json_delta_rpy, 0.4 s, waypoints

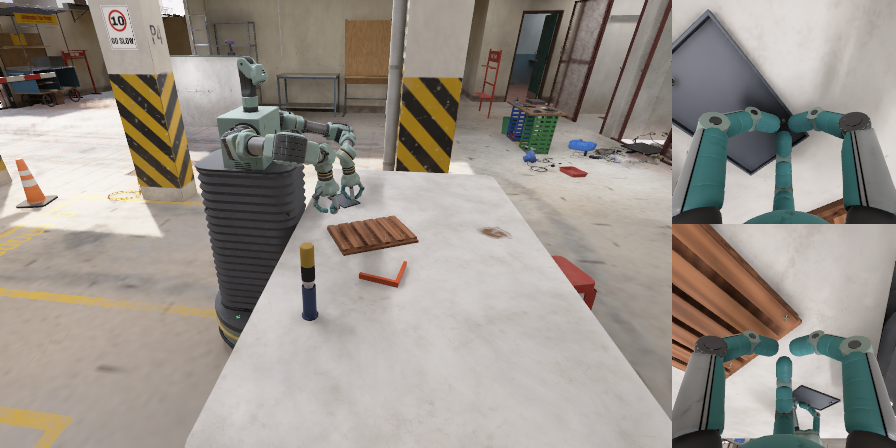R 382 -181 90, 10 9 -99, -67 75 0, 14, tips 0 -15 132, 13 8 132, -13 8 132. L 447 128 11, 15 12 -98, 79 59 19, 12, tips 0 14 133, 12 -7 132, -12 -7 133. Base. Camera 585 -1430 702, -13 88 -47, 99 14 0

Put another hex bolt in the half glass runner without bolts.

{"right": {"position": {"x": 0.3, "y": -0.6, "z": 14.2}, "rotation": {"roll": 0.0, "pitch": 0.2, "yaw": 0.0}, "thumb": {"thumb_x": 0.0, "thumb_y": -0.1, "thumb_z": 0.0}, "index": {"index_x": -0.6, "index_y": -0.7, "index_z": -0.1}, "middle": {"middle_x": -0.1, "middle_y": -0.1, "middle_z": -0.5}}, "left": {"position": {"x": -0.7, "y": 1.3, "z": -9.0}, "rotation": {"roll": 0.8, "pitch": -0.4, "yaw": 0.2}, "thumb": {"thumb_x": 0.0, "thumb_y": 0.1, "thumb_z": 0.1}, "index": {"index_x": -0.6, "index_y": 0.5, "index_z": -0.5}, "middle": {"middle_x": 0.1, "middle_y": 0.0, "middle_z": 0.1}}, "base": {"forward": 0.0, "left": -0.1, "turn_left": 0.0}}
